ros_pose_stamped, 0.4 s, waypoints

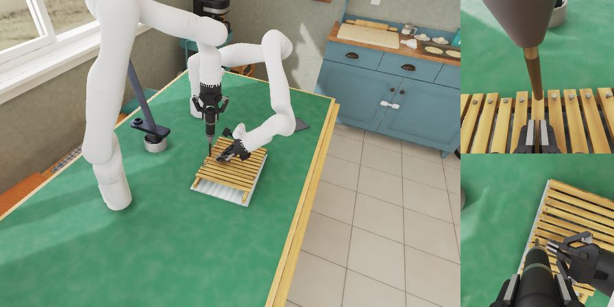R 282 0 265, 0 0 -100, 92 39 0, 36. L 334 -2 71, -70 -12 -70, -8 99 -10, 4. Camera 678 -801 889, -26 69 -67, 91 40 5
right_pose: {position: {x: 0.2823, y: -0.0004, z: 0.2654}, orientation: {x: 0.553, y: 0.833, z: -0.001, w: 0.002}}
right_gripper: {position: 0.0357}
left_pose: {position: {x: 0.3343, y: -0.0015, z: 0.0715}, orientation: {x: 0.016, y: -0.922, z: 0.061, w: 0.383}}
left_gripper: {position: 0.0038}

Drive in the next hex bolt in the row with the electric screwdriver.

right_pose: {position: {x: 0.2782, y: 0.0124, z: 0.2656}, orientation: {x: 0.441, y: 0.897, z: 0.000, w: 0.003}}
right_gripper: {position: 0.0259}
left_pose: {position: {x: 0.3340, y: -0.0010, z: 0.0660}, orientation: {x: 0.016, y: -0.924, z: 0.061, w: 0.376}}
left_gripper: {position: 0.0078}
